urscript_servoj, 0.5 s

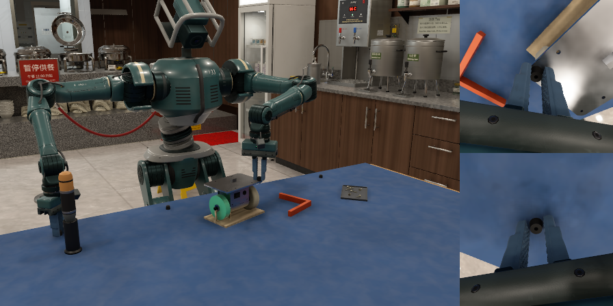R joints 69 94 -106 94 -91 53 -45, 287 -560 14, 0 0 -100, 71 -71 0, 19. L joints 89 22 -100 93 -92 80 26, 459 57 136, -1 0 -100, -71 -70 1, 15. Torso joints 392. Base. Camera 1632 -723 590, -84 48 -26, 50 87 -1
servoj([1.2021, 1.6345, -1.8464, 1.6321, -1.5893, 0.9233, -0.7846]) # right
rq_move(210) # right
servoj([1.5477, 0.3912, -1.7416, 1.6211, -1.5999, 1.3919, 0.4469]) # left
rq_move(221) # left
set_torso([0.392])
set_base([0.000, 0.000, 0.0000])

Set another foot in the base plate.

rq_move(224) # right
rq_move(195) # left
